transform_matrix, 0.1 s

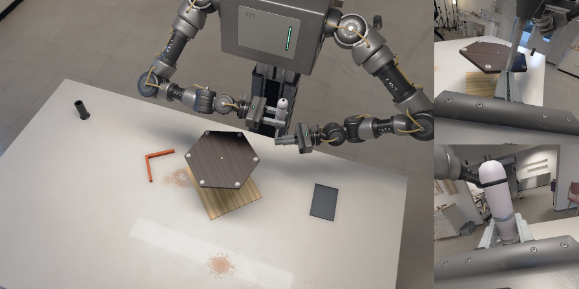R 336 144 385, -9 100 0, 100 9 0, 34. L 332 140 242, 43 -89 -15, -90 -43 1, 2. Base. Camera 1138 277 1402, -50 -24 -83, -40 92 -3
right matrix: -0.003 0.996 -0.086 0.336 -0.002 0.086 0.996 0.144 1.000 0.003 0.002 0.385; gripper: 0.034
left matrix: 0.072 -0.901 0.427 0.332 -0.130 -0.433 -0.892 0.140 0.989 0.009 -0.148 0.242; gripper: 0.002
base: 0.000 0.000 0.000

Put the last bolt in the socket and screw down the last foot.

right matrix: -0.001 0.996 -0.086 0.336 -0.001 0.086 0.996 0.144 1.000 0.001 0.001 0.383; gripper: 0.000
left matrix: 0.064 -0.902 0.428 0.332 -0.109 -0.433 -0.895 0.139 0.992 0.011 -0.126 0.244; gripper: 0.004
